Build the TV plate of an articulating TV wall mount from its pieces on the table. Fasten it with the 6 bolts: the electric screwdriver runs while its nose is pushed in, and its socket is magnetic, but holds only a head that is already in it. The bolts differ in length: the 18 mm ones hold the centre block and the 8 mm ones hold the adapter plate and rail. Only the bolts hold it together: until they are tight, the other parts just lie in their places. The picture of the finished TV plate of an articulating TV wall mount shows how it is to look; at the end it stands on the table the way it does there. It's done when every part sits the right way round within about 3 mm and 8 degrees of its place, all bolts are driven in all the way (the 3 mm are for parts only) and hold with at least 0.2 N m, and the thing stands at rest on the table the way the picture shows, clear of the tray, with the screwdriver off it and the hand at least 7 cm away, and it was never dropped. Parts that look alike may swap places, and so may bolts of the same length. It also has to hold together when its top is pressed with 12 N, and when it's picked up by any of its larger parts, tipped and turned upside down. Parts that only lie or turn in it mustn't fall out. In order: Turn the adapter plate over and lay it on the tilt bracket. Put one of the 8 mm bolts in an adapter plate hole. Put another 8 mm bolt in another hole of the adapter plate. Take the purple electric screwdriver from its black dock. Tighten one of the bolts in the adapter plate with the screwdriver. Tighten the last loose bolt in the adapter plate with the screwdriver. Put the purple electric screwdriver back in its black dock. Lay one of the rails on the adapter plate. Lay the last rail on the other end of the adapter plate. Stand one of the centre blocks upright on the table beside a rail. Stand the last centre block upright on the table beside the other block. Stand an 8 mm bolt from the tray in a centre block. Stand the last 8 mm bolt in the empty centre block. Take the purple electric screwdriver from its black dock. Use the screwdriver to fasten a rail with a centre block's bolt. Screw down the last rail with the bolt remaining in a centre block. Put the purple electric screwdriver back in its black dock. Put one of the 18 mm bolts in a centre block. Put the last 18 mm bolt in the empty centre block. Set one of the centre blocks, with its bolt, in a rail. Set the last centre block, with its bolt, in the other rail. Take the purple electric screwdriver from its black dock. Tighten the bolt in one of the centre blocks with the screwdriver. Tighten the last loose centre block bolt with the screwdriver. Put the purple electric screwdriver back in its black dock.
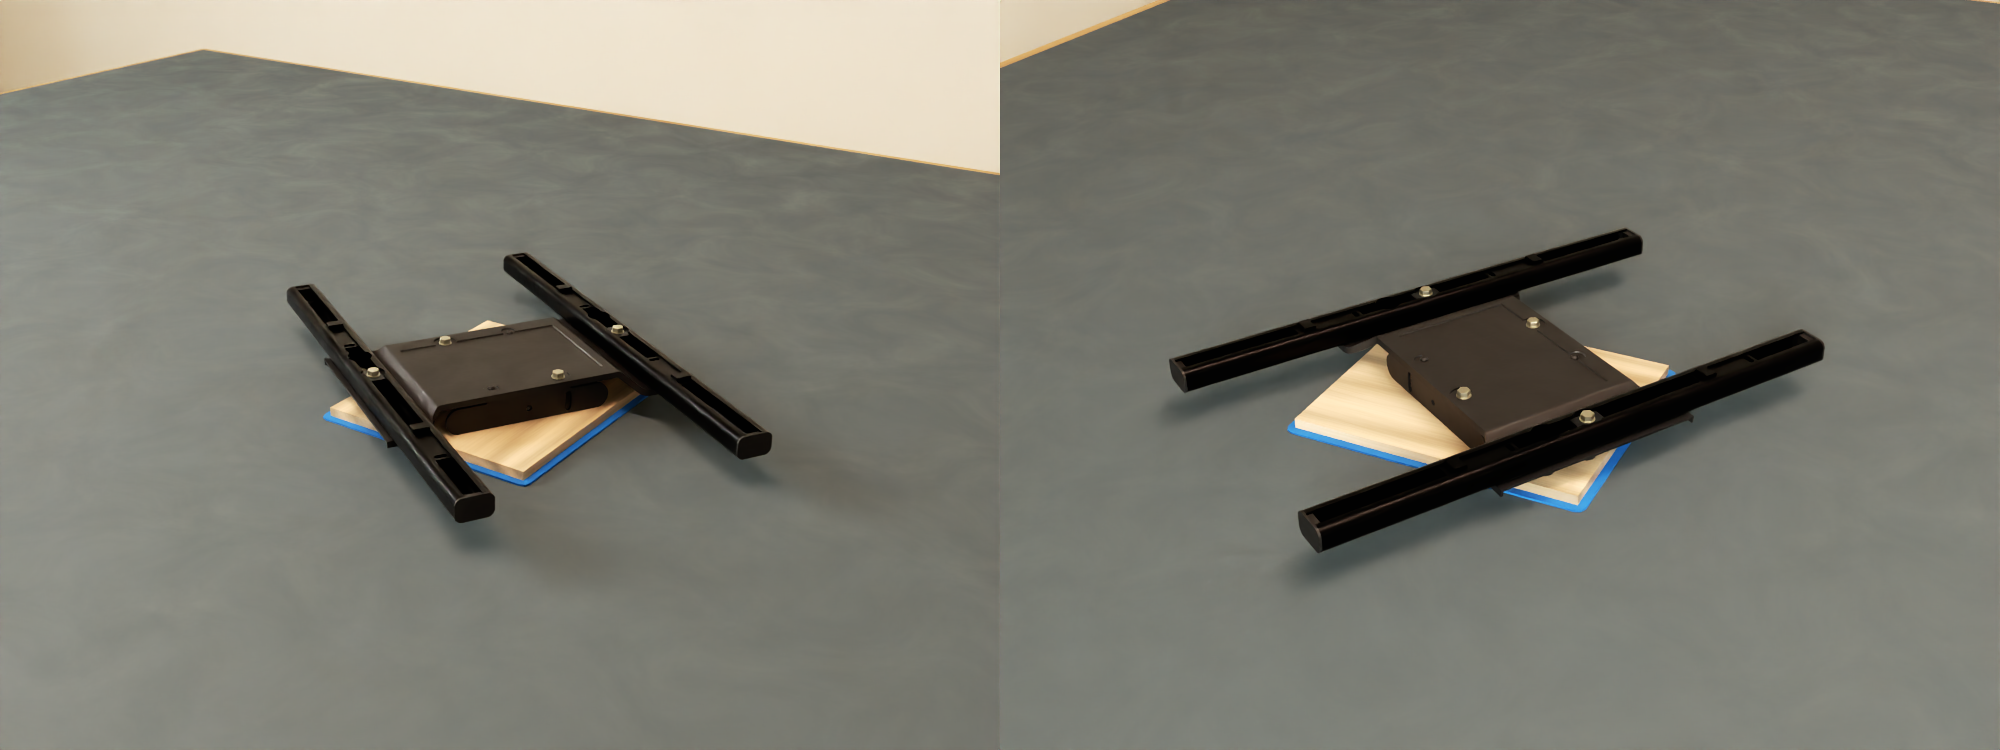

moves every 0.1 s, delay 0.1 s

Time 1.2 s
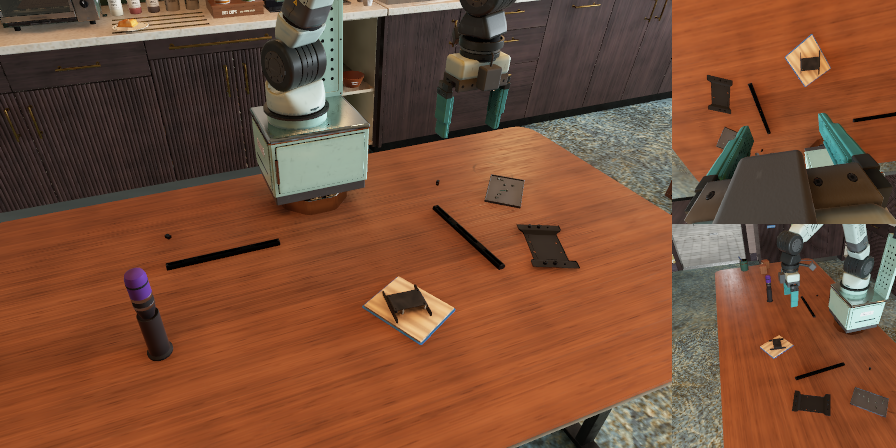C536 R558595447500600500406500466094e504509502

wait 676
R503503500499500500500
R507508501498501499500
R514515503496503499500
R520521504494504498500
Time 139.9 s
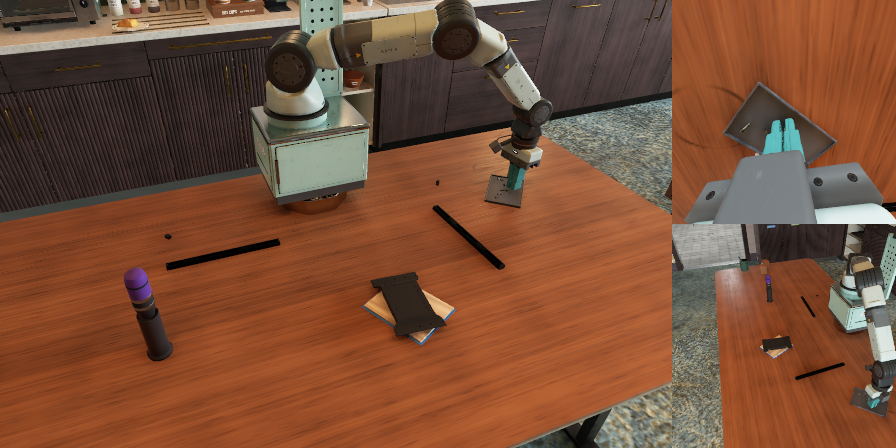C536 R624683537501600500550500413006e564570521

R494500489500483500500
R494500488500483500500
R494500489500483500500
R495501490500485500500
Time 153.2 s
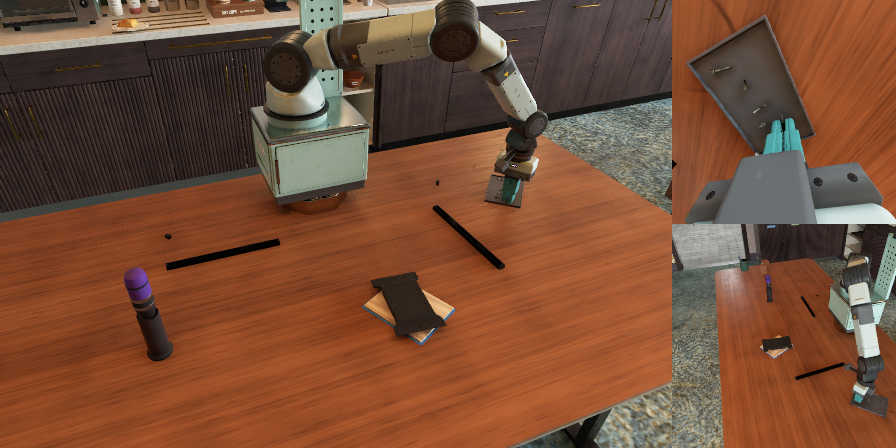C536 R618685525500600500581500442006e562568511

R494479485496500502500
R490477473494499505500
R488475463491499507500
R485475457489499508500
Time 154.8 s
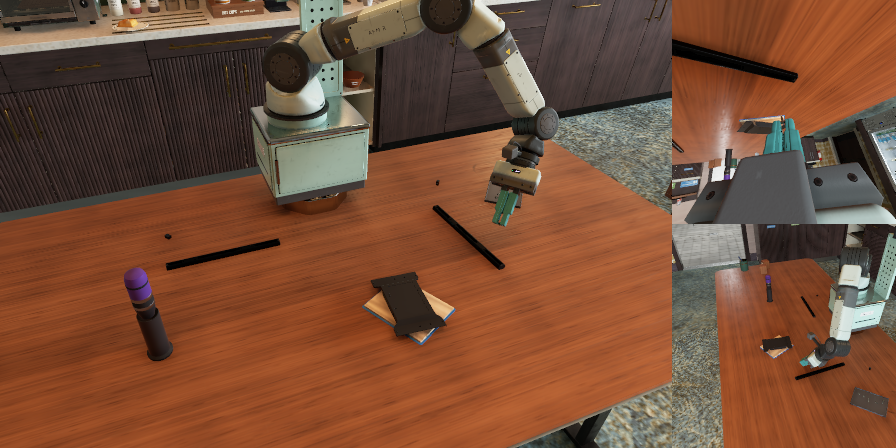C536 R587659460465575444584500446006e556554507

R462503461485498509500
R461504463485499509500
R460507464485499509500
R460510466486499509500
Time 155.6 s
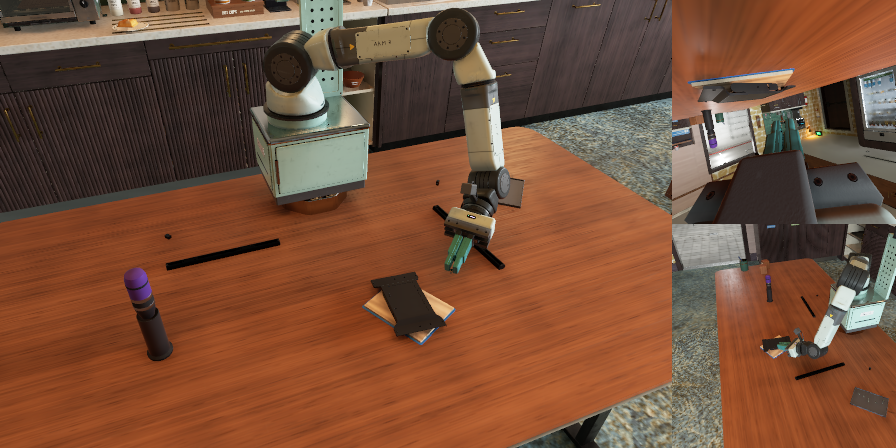C536 R555665430453535419586500450006e562572507

R488515491495500502500
R496512497
R499507500
hold
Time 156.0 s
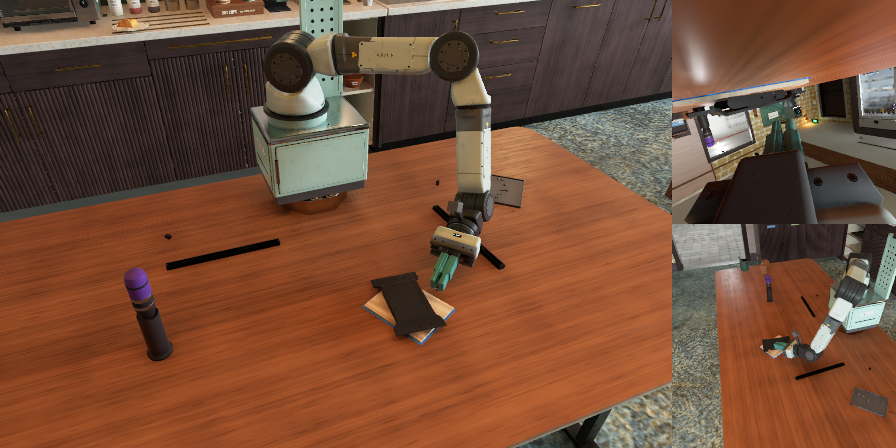C536 R549671426452527416587500450006e563582507

R500500500
hold
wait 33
R498500502
R492500505
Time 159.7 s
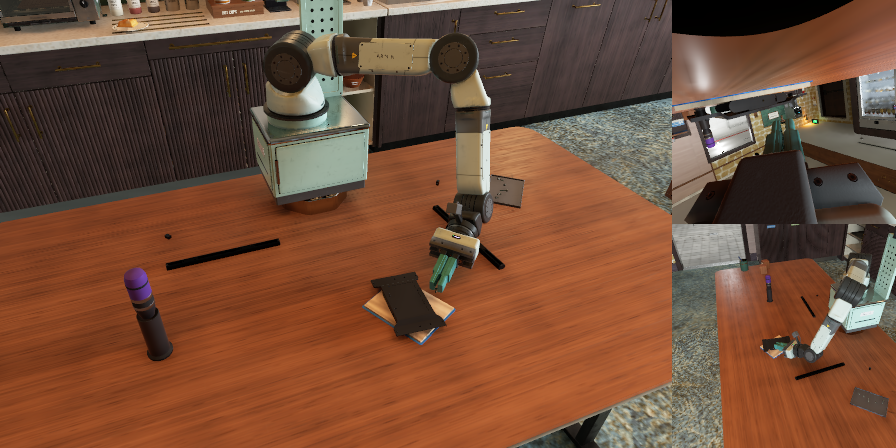C536 R549672426452527416587500450006e563582506

R487500507
R483500509
R484502509
R488505507
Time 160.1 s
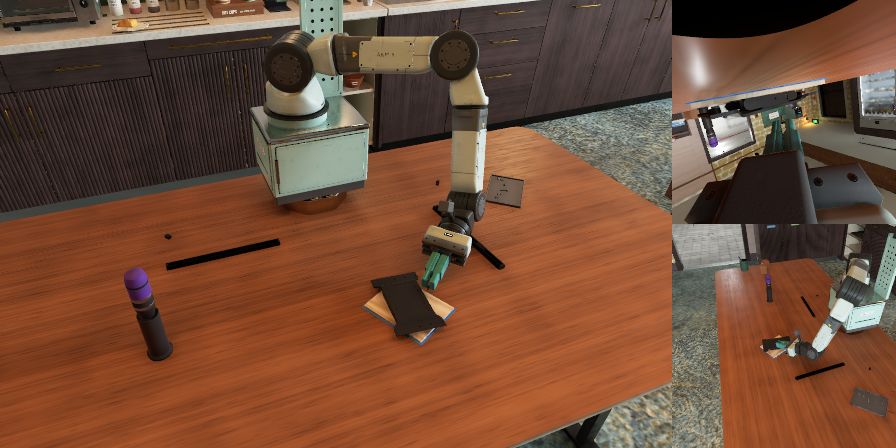C536 R545672428452527416587499450006e563581508

R492506505
hold
hold
hold
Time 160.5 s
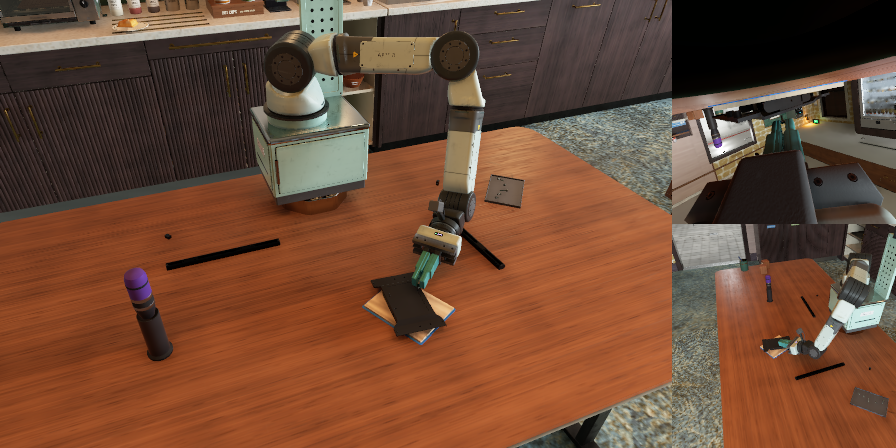C536 R541673430452527416587500450006e564582510

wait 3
R500501500
R500503500
R500504500
R500503500
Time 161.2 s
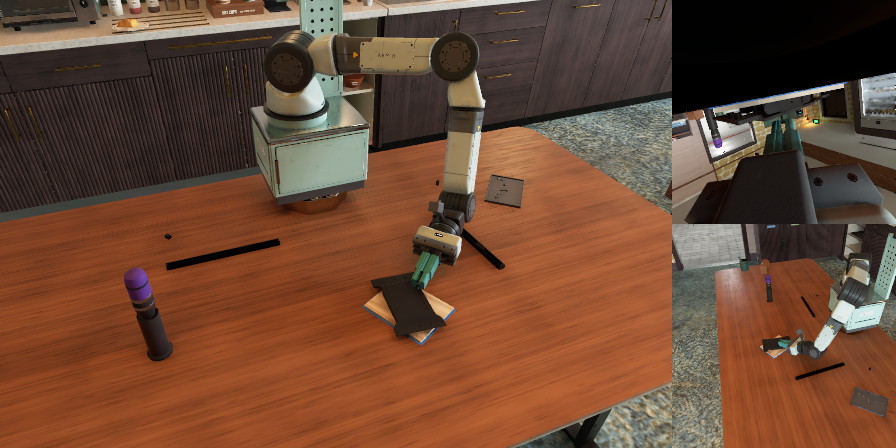C536 R541674430452527416587500450006e564582510

R500503500
R500503500
R500503500
hold
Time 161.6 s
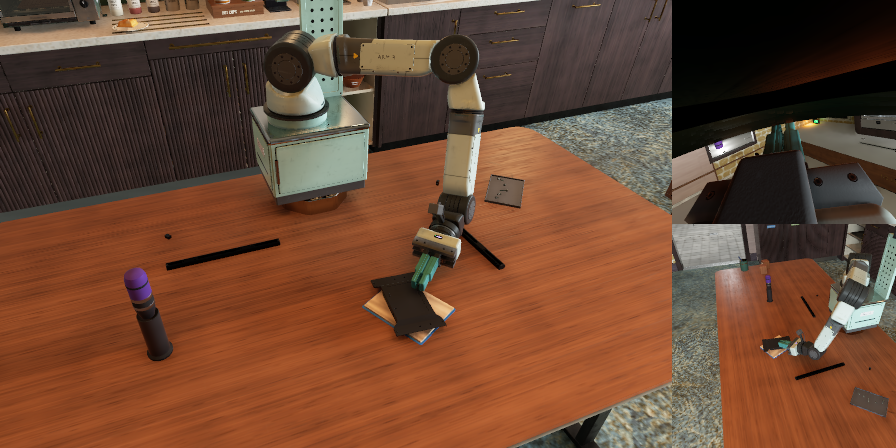C536 R541675430452527416587500450006e564584509

hold
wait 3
R500500500500500500514
R500500500500500500508
hold
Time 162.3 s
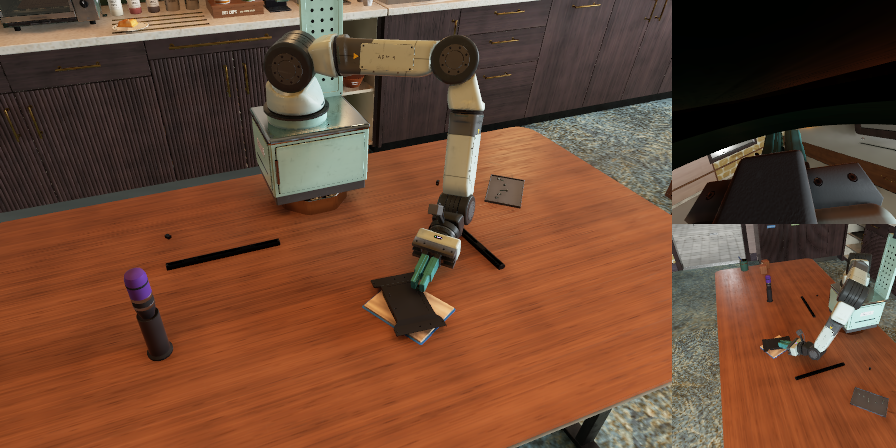C536 R541676430452527416587500450016e564584509

hold
hold
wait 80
R501495500
R501488500
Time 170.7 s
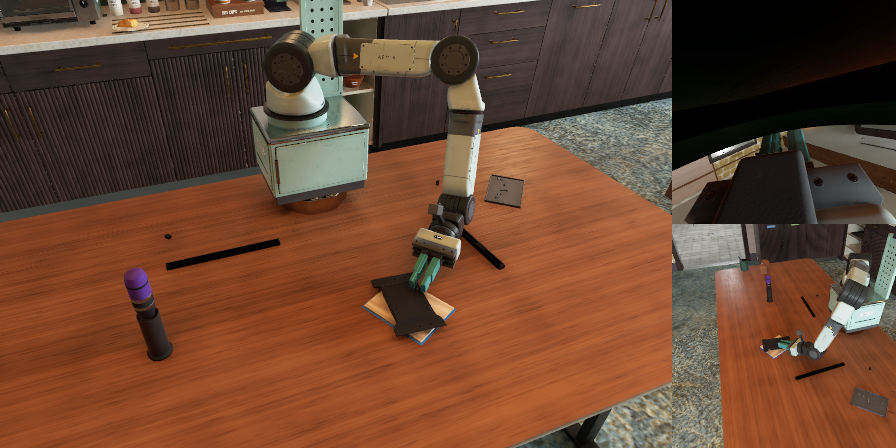C536 R541676430452527416587500450014e564584509

R509485504502500499500
R520488511506501497504
R532494519510502494500
R539499524512502493500
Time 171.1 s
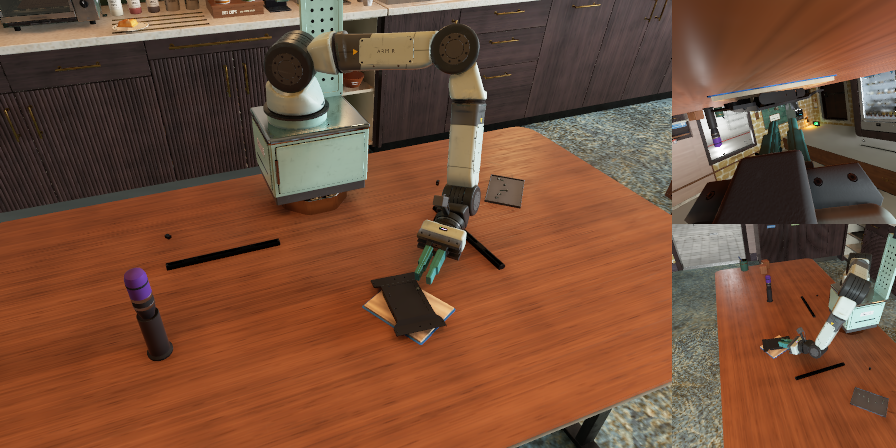C536 R545671432453531418587500450014e563577510

R544503529513502492500
R544504532513502492500
R545503535513502492500
R543501535513503492500
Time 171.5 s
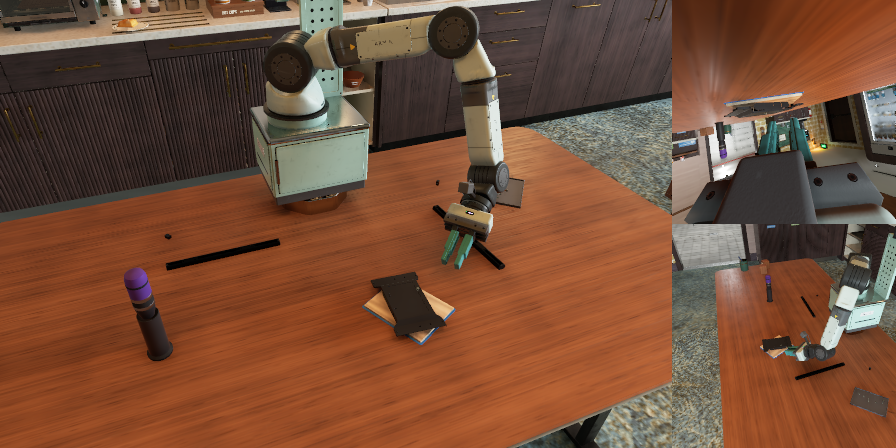C536 R562671444455550426585500447018e561568509

R540501536513503491500
R539501539513502491500
R537502540513502491500
R536503541513502492505
